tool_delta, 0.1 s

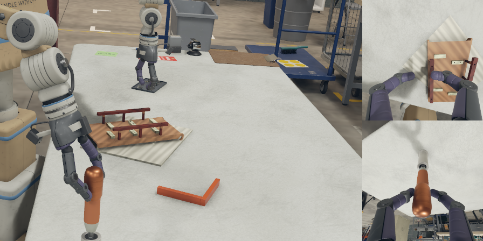R -116 530 987, 41 90 -13, 31 0 95, 29, tips 0 -24 146, 0 22 146. L -60 609 1848, 0 100 1, 47 1 -88, 30, tips 0 23 130, 0 -23 131. Base. Camera 739, 3 36 93, 100 -9 0

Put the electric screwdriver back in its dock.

R504500508500500500485t500524491i500465482 L500500500500500500500t500499500i500500500 B500500500
